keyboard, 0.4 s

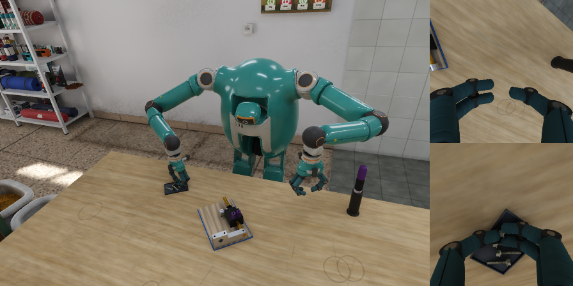R -250 901 1096, 0 100 0, 76 0 -65, 1, tips 0 -10 129, 12 8 130, -12 7 130. L 275 733 792, 0 100 0, 99 0 13, 22, tips 0 20 129, 12 -19 131, -12 -19 131. Base. Camera 906, -5 53 85, 100 9 0

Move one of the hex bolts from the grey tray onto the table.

R> r2 x1 L> x1
